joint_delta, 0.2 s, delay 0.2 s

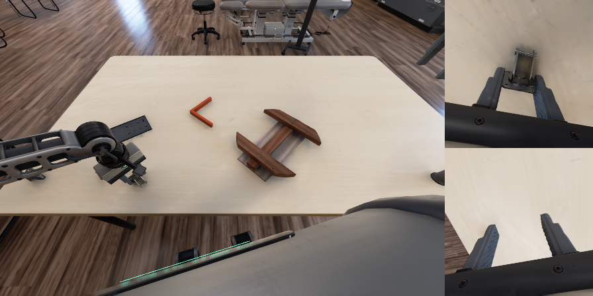R joints 108 77 -91 49 -98 106 -104, 365 -659 285, 0 1 -100, 96 -26 0, 59. L joints 71 48 -99 107 -113 73 -81, 400 200 20, 5 4 -100, -56 83 0, 39. Torso joints 400. Base. Head -15 55. Camera 110 -19 502, 55 -15 -82, -26 -97 0

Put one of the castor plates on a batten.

R474520516600570519545488 L532517525536536533511490 B500500500 E500500
